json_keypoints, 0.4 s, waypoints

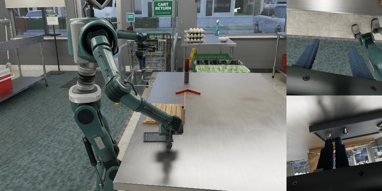R 364 -317 19, 14 79 -60, -99 17 0, 6. L 373 336 230, 0 0 -100, -50 -86 1, 56. Base. Camera -9 -1483 631, 19 93 -32, 98 -21 -2
{"right": {"points": [347.8, -411.6, 91.0, 377.1, -319.4, 18.8, 351.4, -314.9, 18.8]}, "left": {"points": [374.0, 336.3, 349.7, 354.3, 302.9, 229.9, 392.5, 368.7, 229.5]}, "base": [0.0, 0.0, 0.000]}

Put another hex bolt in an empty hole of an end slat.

{"right": {"points": [350.9, -409.2, 103.8, 374.9, -317.2, 29.9, 354.9, -314.1, 30.0]}, "left": {"points": [374.0, 336.2, 349.9, 354.3, 302.9, 230.1, 392.5, 368.7, 229.7]}, "base": [0.1, 0.0, 0.000]}
